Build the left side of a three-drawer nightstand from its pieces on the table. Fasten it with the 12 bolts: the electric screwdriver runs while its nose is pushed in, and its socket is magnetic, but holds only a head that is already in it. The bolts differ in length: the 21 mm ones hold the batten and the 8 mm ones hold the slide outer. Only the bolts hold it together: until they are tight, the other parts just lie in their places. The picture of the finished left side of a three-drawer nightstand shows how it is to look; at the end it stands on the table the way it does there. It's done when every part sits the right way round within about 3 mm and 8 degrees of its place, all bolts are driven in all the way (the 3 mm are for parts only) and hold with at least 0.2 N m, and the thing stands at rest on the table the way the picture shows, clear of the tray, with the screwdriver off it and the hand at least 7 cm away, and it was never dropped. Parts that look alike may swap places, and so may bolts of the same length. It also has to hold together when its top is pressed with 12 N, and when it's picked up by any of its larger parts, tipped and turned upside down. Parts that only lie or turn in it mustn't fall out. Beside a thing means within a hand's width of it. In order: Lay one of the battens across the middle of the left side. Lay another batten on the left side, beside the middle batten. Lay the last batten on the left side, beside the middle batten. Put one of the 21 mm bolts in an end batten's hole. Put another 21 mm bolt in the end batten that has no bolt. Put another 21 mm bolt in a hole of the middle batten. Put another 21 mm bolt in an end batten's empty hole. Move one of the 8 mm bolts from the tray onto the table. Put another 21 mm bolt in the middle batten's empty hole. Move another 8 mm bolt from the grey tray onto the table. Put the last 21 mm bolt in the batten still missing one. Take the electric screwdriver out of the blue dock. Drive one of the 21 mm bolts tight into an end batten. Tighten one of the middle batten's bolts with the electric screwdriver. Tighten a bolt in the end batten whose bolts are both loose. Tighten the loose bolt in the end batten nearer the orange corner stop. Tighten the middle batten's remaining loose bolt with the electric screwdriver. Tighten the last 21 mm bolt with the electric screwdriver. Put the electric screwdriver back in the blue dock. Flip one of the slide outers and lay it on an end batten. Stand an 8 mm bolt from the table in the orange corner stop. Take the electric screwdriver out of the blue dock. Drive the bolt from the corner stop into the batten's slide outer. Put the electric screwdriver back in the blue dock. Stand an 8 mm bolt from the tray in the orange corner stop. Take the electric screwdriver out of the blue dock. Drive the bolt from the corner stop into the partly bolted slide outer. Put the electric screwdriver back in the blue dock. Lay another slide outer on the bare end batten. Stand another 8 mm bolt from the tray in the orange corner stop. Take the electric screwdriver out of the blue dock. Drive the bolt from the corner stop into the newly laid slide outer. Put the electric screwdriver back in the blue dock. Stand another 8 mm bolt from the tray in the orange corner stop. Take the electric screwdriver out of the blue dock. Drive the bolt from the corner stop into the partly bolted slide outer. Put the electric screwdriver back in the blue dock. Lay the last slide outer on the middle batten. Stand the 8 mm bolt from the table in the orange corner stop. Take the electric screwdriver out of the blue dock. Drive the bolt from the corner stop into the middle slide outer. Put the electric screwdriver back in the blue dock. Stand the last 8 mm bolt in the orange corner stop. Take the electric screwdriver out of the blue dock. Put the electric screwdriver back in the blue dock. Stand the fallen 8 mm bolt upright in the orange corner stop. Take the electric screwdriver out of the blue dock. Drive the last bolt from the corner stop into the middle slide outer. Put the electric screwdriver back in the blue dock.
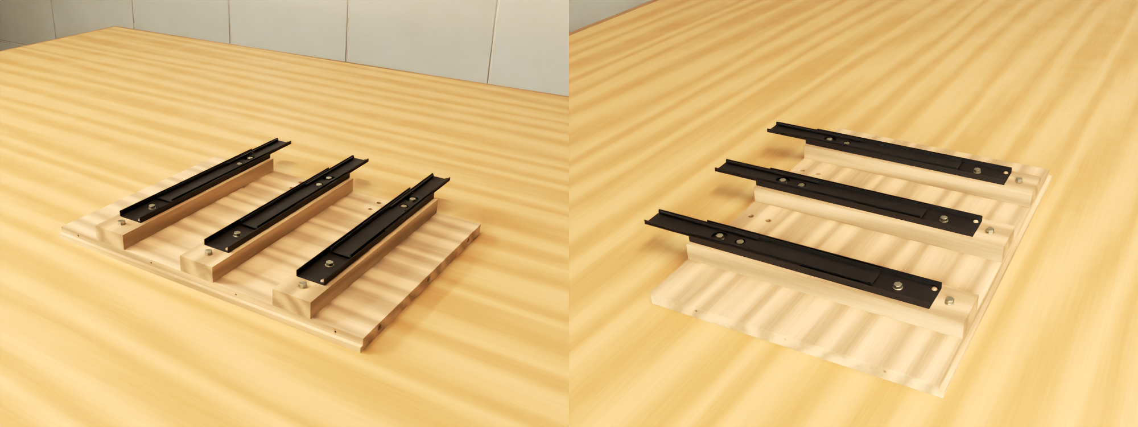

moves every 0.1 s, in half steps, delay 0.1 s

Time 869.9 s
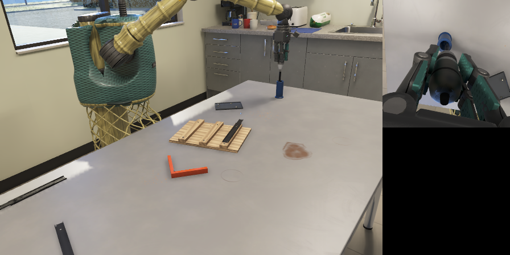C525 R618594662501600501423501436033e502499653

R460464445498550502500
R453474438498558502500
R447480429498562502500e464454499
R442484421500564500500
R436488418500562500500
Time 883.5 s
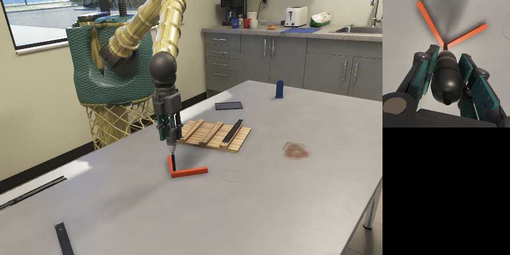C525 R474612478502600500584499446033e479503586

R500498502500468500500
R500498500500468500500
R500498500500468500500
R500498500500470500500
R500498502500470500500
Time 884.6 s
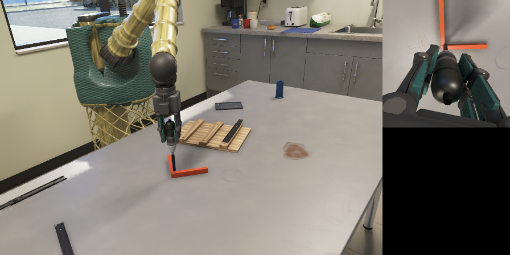C525 R475612478501600501599499484033e473499584

hold
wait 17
R500498502500510500500
R498498502500526500500
R498500502500534500500e523516509
R498500500500534500500
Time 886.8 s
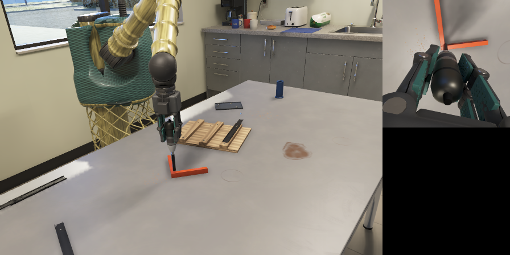C525 R474612478502600501595499468033e476500585

R500500500500534500500
R500500502498534500500
R500500502498534500500
R500500502500534500500
R500498500500534500500
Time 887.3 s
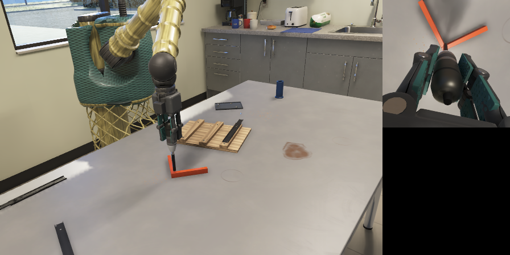C525 R475613478502600500581499442033e479503587

R500496502500534500500e523520509
R500496502500534500500
R500496502498536500500
R498498500500534500500
R498496500500534500500
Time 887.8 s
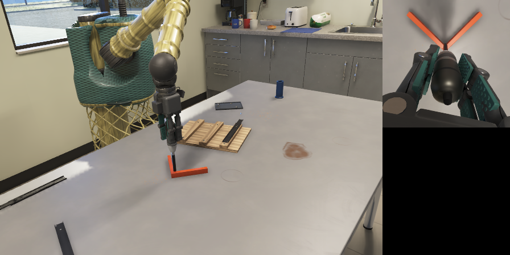C525 R475613478502600500555499417033e485508588

R500496502500534500500
R500496502498534500500
R498496502498534502500
R498496502500534500500e519520505
R498496502500534500500
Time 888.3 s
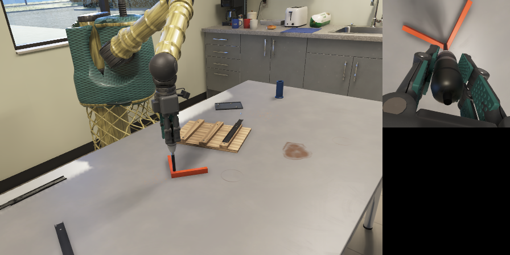C525 R475613478501600499528499404033e488511590

R498498502500534500500
R498496502498534500500
R498496502500534500500
R500496502500524500500
hold
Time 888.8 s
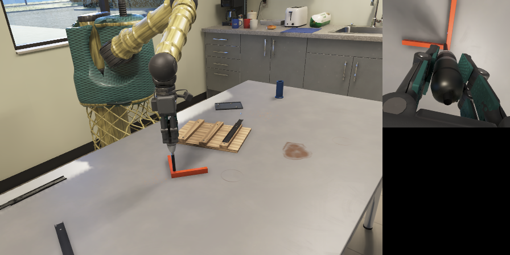C525 R474613478501600499495499400033e492516591

hold
hold
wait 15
R498496500
hold
R500498502
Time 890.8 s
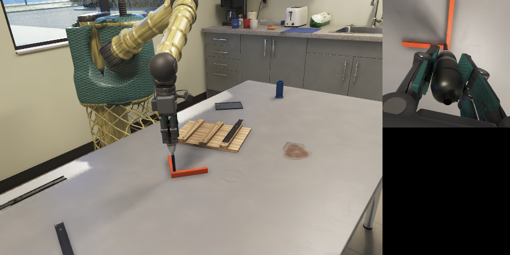C525 R474613478501600499495499400033e492516591

R500498502
R500496502
hold
hold
hold
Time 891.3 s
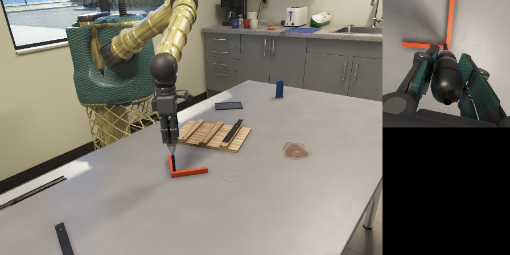C525 R474613478501600499495499400033e492516591

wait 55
R500494500
R498490500
R498486500
R500484502
R500480502
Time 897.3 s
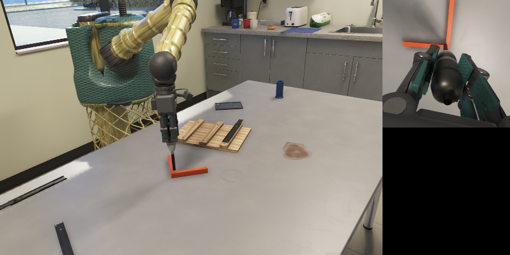C525 R474611478501600499495499400033e492515591

R501476504498496502500
R505472507500490500500
R510470511500482500500
R512472514500472500500
R519476521500464500500e497476519
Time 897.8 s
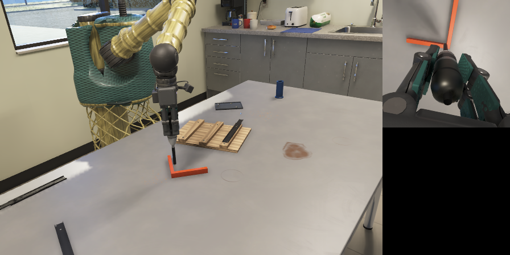C525 R476605480501600499509499400033e490510594

R528478528500454500500
R537478533500446500500
R542478536500442500500e494468531
R544482540500440500500
R549486543500438500500
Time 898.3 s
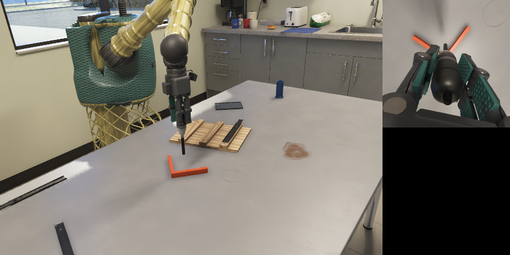C525 R486600489501600499557499418033e489502602

R549488545502436500500
R548490550502436500500e492470531
R550490551500436500500
R552492551500438500500
R554494551500438498500
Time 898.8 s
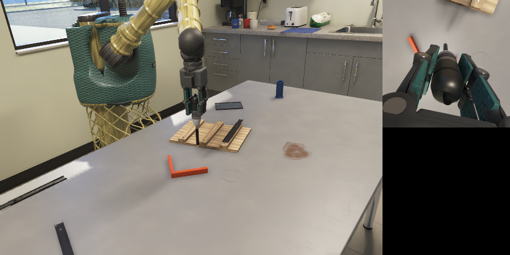C525 R500599502501600501594499465033e487493611

R552496549500438498500e490476526
R552498551502438500500
R554502551500436500500
R551504547500436500500
R547504546500438500500e491484509
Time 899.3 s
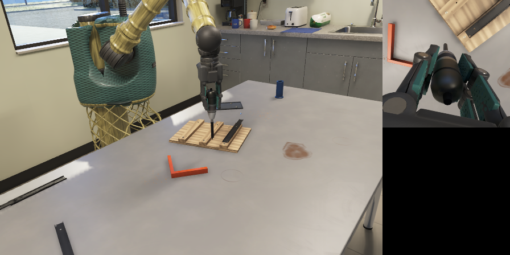C525 R513600514501600501598499520033e484488616

R544508542500438500500
R544510542502436500500
R540512539502438500500e488492498
R535512533500444498500
R530514528500452498500
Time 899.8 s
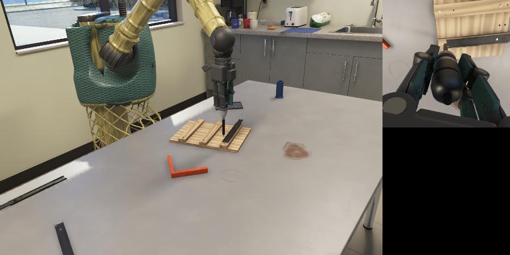C525 R526604526500600502566499575033e481484618

R523512521500460500500
R516512516500470500500
R512508512500478500500
R505504509500486500500
hold
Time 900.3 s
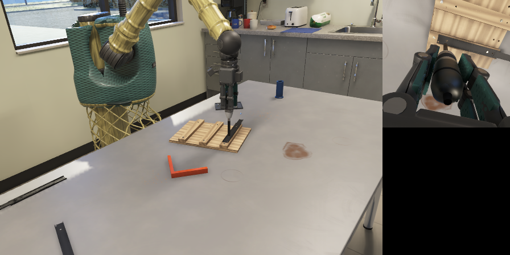C525 R530607530499600501544499590033e480484616

hold
hold
hold
hold
hold
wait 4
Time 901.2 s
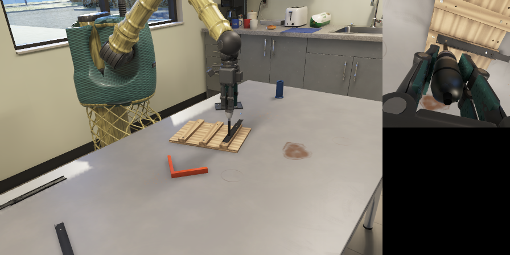C525 R530607530499600502543499590033e479484616

hold
R500498502500498500500
hold
hold
hold
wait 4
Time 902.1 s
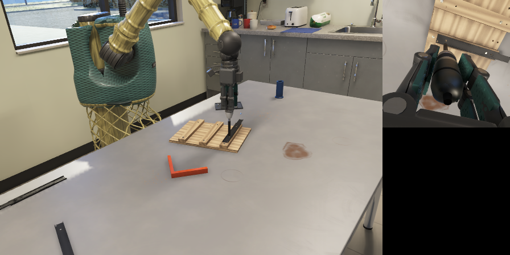C525 R530607530499600502543499590033e479484615

hold
hold
hold
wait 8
R496498503
R492502503500500498500
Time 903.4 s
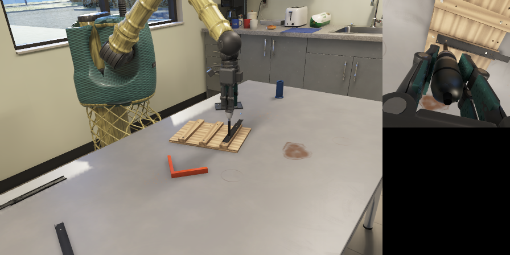C525 R530607530499600502543499590033e479484615

R490504503
R491504505
R493502505
R494500503
hold
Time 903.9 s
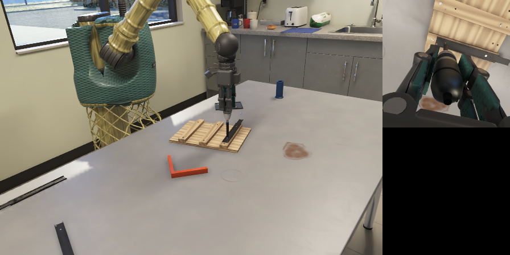C525 R528609531500600502543499590033e478483615

hold
hold
hold
R500496502500500498500
Re502500502
hold
